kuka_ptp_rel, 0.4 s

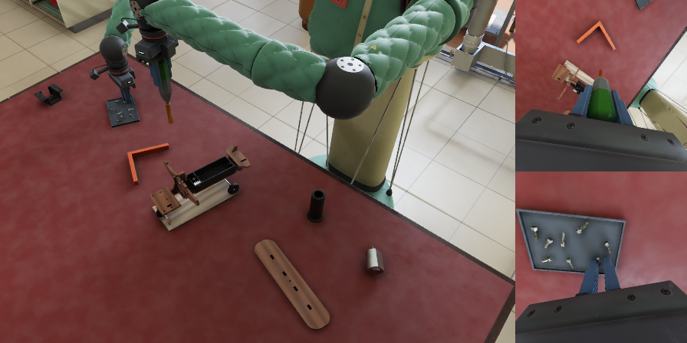R joints 80 84 -109 107 -101 63 37, 586 -619 15, 0 0 -100, -18 -98 0, 12. L joints 94 6 -87 94 -87 92 10, 678 -243 342, 1 0 -100, -98 -21 -1, 33. Torso joints 700. Camera 1254 583 1057, -51 -44 -74, -65 76 0

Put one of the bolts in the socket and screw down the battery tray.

R: PTP_REL {A1 -0.04, A2 -0.04, A3 -0.01, A4 -0.08, A5 0.10, A6 -0.02, A7 -0.10}
R: GRIP(0.0)
L: GRIP(19.8)
